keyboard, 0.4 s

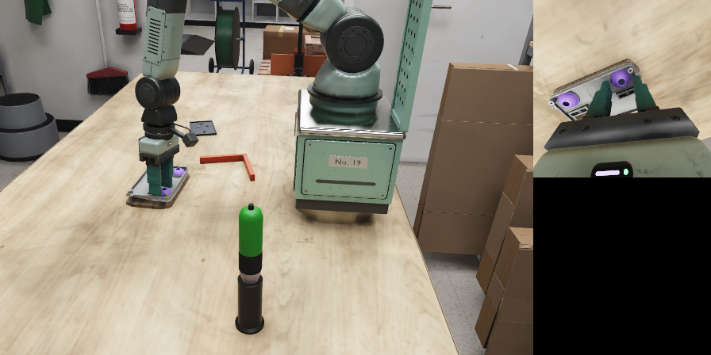R -235 523 918, -4 99 -10, -31 -11 -94, 40. Camera 563, 1 47 88, 100 -3 0

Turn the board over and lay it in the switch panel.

> d1 r26 w9 e2
